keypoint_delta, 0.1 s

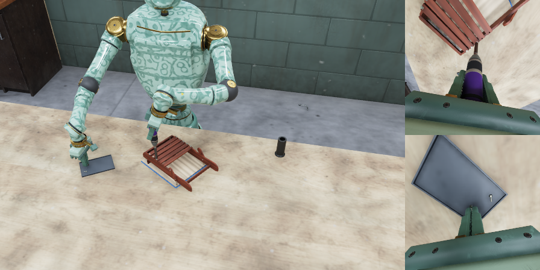R -539 1199 1221, 0 100 0, -28 0 -96, 2. L -219 1001 1190, -34 94 5, -14 0 -99, 32. Base. Camera 1214, 0 65 76, 100 0 0

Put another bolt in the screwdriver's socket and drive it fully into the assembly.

R500501501498499495501499503 L500499500505500531496500469
